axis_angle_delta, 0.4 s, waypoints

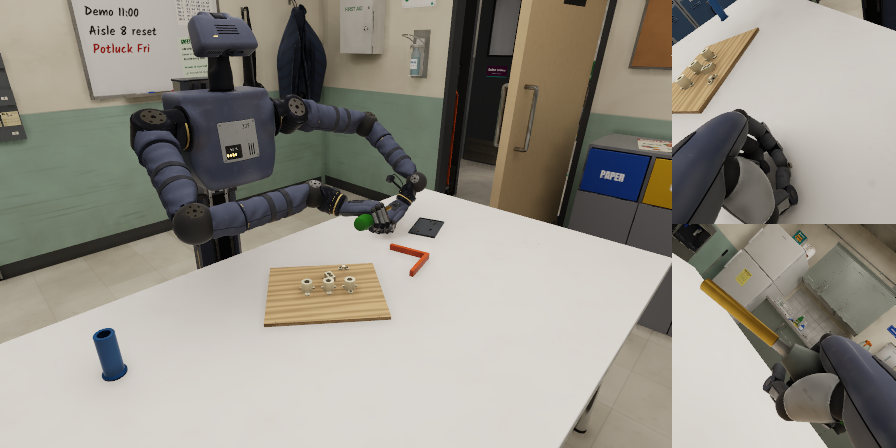R 584 132 163, 58 17 -80, 65 49 58, 0, tips 36 63 103, 19 35 73, 5 33 72, -9 28 69, -21 28 68. L 338 412 -6, -17 -7 -98, 1 100 -7, 0, tips 18 -39 104, 19 -55 106, 7 -44 67, -10 -41 60, -22 -41 54. Camera 1186 -616 624, -66 63 -41, 69 73 0

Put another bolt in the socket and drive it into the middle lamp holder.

right position: -0.1 0.0 0.1; rotation: -0.69 0.72 0.04 0.3; thumb: -0.2 0.3 -0.1; index: 0.1 1.1 -1.7; middle: 0.0 1.0 -1.6; ring: -0.1 1.4 -1.9; little: -0.1 1.3 -2.2
left position: -0.1 -0.1 -0.1; rotation: -0.66 0.71 0.22 0.2; gripper: 0.0; thumb: 0.0 -0.1 0.1; index: 0.0 0.0 0.0; middle: 0.0 0.0 0.0; ring: 0.0 0.0 0.0; little: 0.0 0.0 0.0
